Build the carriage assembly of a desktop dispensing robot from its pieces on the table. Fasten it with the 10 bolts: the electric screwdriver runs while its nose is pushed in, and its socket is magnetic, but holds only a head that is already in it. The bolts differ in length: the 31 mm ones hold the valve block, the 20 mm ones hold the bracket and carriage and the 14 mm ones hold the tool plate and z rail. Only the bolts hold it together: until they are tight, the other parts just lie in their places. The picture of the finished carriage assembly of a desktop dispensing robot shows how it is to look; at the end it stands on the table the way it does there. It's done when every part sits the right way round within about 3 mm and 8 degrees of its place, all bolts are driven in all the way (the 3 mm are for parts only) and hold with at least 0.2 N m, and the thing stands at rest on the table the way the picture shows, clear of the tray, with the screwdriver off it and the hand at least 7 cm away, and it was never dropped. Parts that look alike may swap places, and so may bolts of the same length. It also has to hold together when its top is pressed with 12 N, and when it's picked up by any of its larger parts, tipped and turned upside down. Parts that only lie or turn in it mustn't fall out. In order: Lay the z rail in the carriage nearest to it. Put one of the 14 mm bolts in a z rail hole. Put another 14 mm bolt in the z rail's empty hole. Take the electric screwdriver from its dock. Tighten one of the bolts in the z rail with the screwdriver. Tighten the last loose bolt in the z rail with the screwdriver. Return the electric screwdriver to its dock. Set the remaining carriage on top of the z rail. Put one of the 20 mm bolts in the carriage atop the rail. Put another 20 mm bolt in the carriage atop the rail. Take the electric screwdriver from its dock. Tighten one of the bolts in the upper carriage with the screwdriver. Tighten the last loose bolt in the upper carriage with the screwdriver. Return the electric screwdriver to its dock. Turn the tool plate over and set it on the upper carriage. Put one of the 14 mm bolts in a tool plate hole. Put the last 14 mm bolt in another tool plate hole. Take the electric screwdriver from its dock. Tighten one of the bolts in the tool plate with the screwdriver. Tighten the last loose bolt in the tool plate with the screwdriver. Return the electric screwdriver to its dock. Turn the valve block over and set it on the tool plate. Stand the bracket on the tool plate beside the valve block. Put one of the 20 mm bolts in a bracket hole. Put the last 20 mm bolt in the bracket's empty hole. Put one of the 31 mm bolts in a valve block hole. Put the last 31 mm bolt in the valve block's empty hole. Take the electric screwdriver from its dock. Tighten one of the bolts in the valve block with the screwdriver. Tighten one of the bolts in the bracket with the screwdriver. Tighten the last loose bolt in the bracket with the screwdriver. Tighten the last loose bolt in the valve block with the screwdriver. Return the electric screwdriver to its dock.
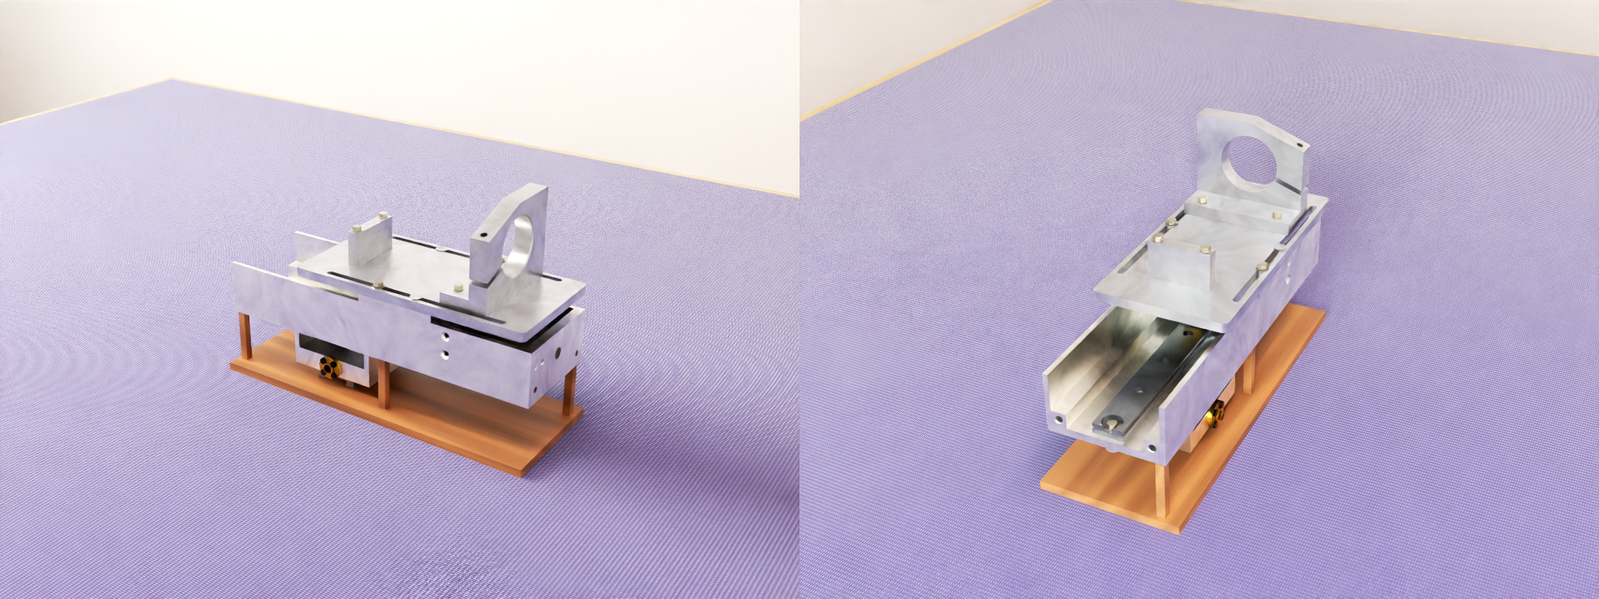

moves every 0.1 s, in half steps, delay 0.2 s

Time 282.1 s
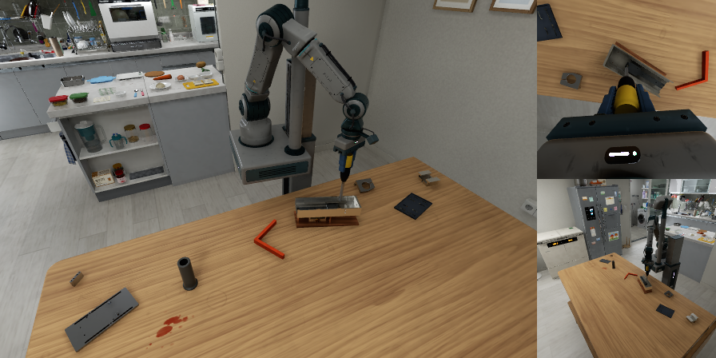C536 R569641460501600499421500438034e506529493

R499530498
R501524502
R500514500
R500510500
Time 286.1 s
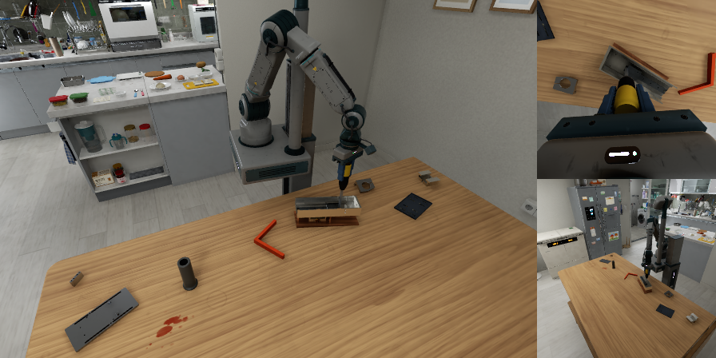C536 R569651460501600498421499438034e509533489

hold
hold
hold
R501508502
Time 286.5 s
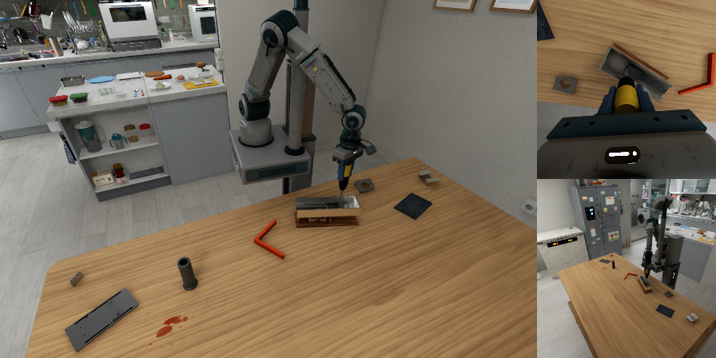C536 R569651460501600498421499438034e509533488

hold
hold
hold
hold
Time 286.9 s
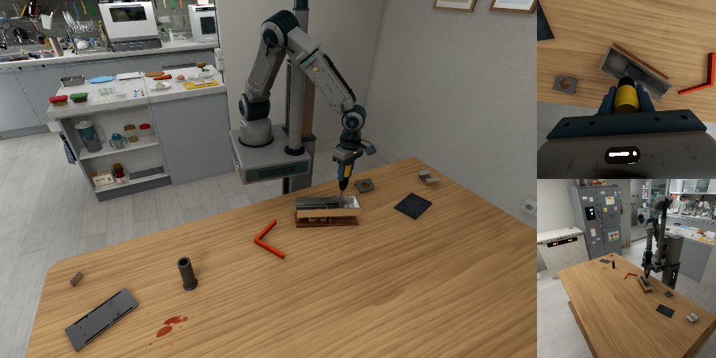C536 R569651460500600498421499438034e509533488

R499508502
hold
hold
hold
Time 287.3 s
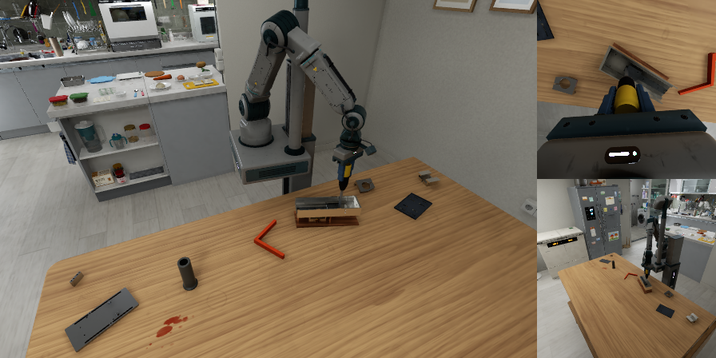C536 R569651460500600498421499438034e509533488

hold
hold
R501508502
R501508502502500499500
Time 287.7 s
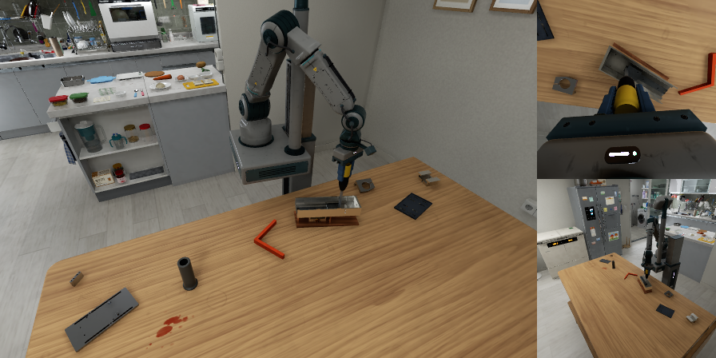C536 R569651460501600498421499438034e509533488

hold
hold
hold
hold
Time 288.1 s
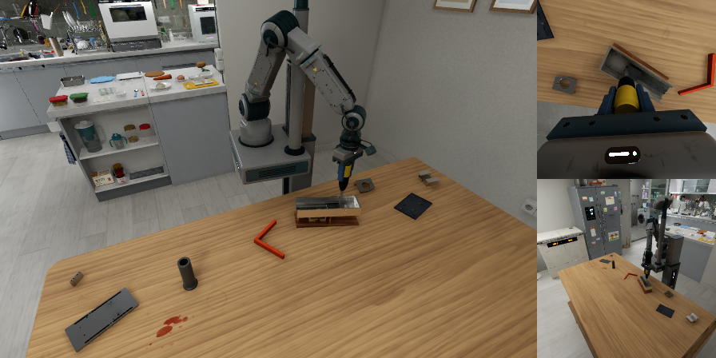C536 R569651459501600498422499438034e509533488

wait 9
R501502502
R501492502
R501474502
R501450502502502499500
R493422498502506499500
R478410489500510500500
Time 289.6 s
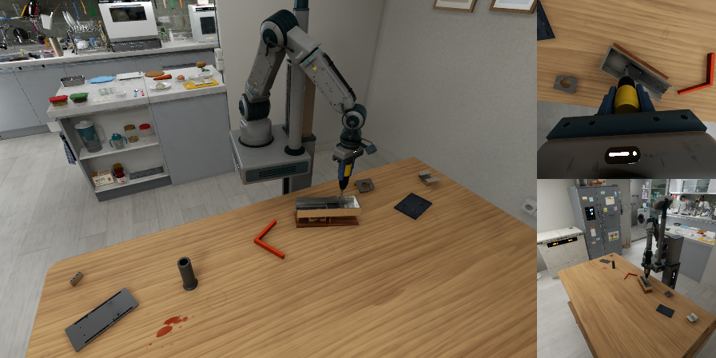C536 R569649459501600498421499438034e509532489

R461414479500514500500
R445424471500516500500
R430440463500516500500
R416458456500516500500
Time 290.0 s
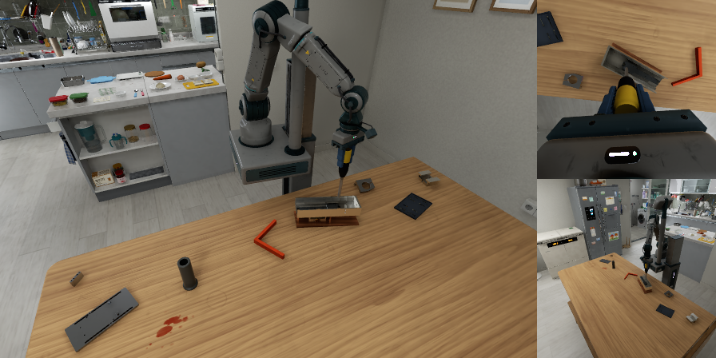C536 R565633458501600499418500443034e502526497

R408474450500518500500
R405484447500520500500
R406490444500520500500
R406494444500520500500
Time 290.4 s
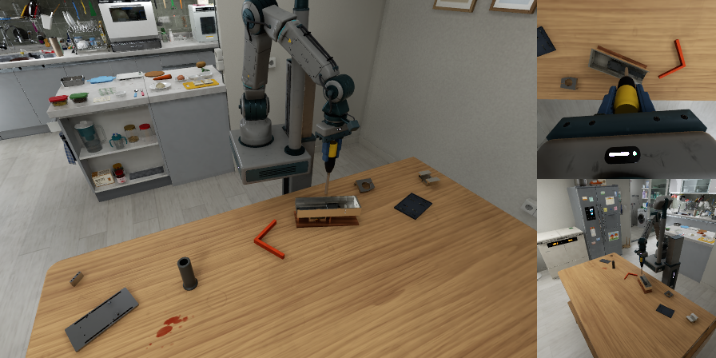C536 R552624450501600499412500452034e493522503

R406496444500520500500
R407498446501522502500
R407498448501522502500
R407498448500522500500
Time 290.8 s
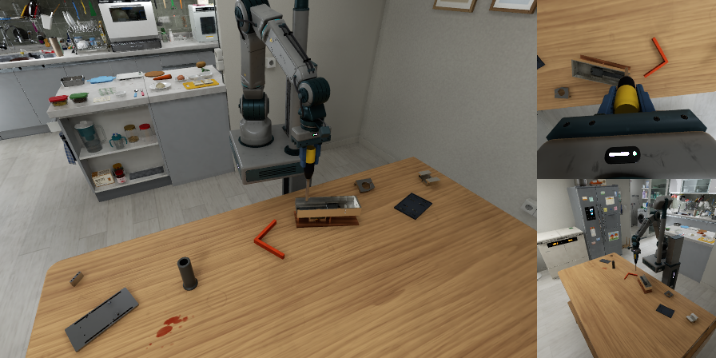C536 R530622438501600499406501466034e488522503

R407496446498522501500
R405498447498522501500
R407500446500522500500
R407500448500522500500
